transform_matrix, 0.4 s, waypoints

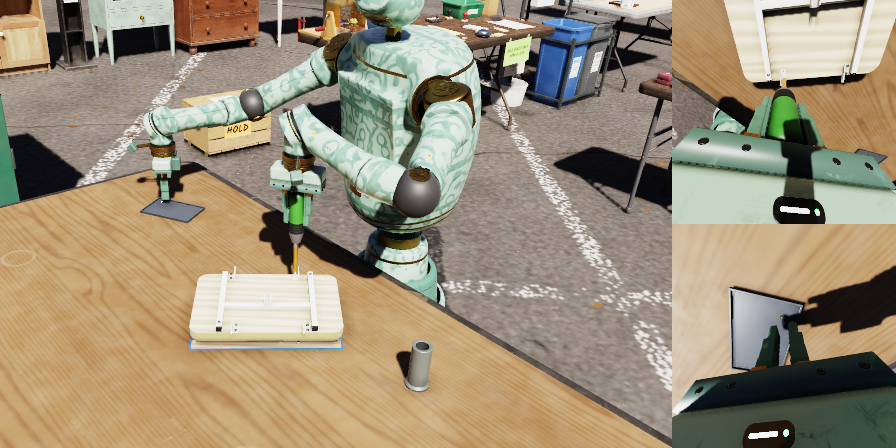R 568 -342 32, 0 0 -100, -35 -94 0, 14. L 414 194 187, 0 0 -100, 76 -65 0, 33. Base. Camera 963 1350 849, -43 -77 -47, -89 46 6
right matrix: 0.936 -0.351 -0.003 0.568 -0.351 -0.936 0.000 -0.342 -0.003 0.001 -1.000 0.032; gripper: 0.014
left matrix: 0.652 0.758 -0.002 0.414 0.758 -0.652 0.000 0.194 -0.002 -0.002 -1.000 0.187; gripper: 0.033
base: 0.000 0.000 0.000

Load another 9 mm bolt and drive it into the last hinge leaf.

right matrix: 0.936 -0.351 -0.003 0.568 -0.351 -0.936 0.002 -0.343 -0.004 0.000 -1.000 0.032
left matrix: 0.652 0.758 -0.002 0.414 0.758 -0.652 0.000 0.194 -0.002 -0.002 -1.000 0.185; gripper: 0.023
